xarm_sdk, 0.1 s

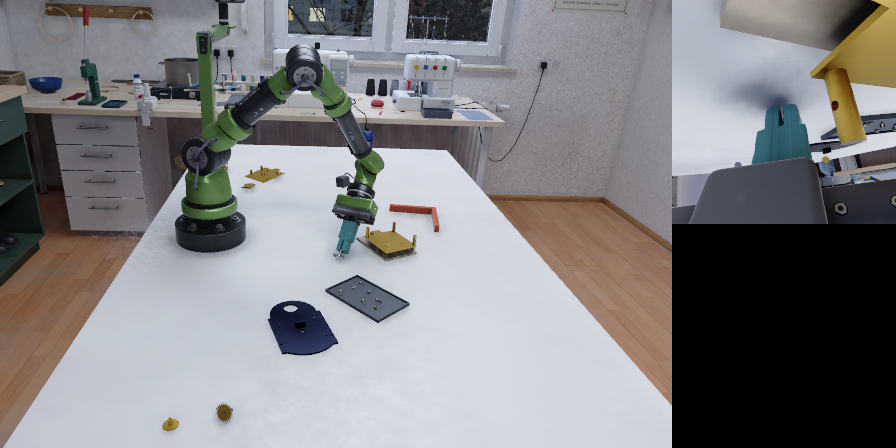R 322 -84 20, -30 -58 -76, 88 -48 3, 2. Camera 222 -1189 571, 7 91 -41, 100 -5 4
arm.set_servo_cartesian([322.2, -84.1, 20.3, 177.9, 40.8, 59.9])
arm.set_gripper_position(17)

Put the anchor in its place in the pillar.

arm.set_servo_cartesian([323.2, -83.5, 32.1, 177.9, 40.7, 59.9])
arm.set_gripper_position(34)
